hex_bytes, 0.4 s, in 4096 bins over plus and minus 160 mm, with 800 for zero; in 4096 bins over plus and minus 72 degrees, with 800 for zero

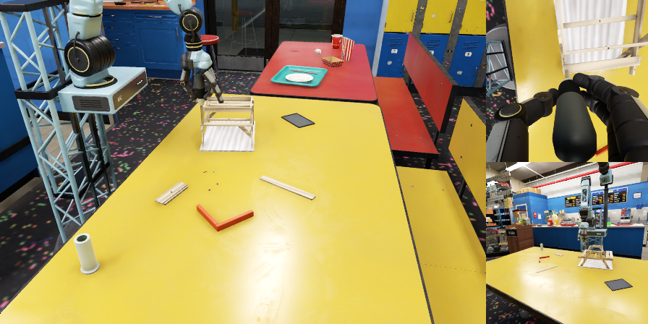R -176 492 1408, 3 100 1, 98 -3 -21, 25, tips 0 -22 175, 30 17 178, 0 26 178, -30 95 177. Base. Camera 729, 0 49 87, 100 1 0

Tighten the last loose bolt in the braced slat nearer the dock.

800800800800800800EF6800800800800800800800800800800800800800800800
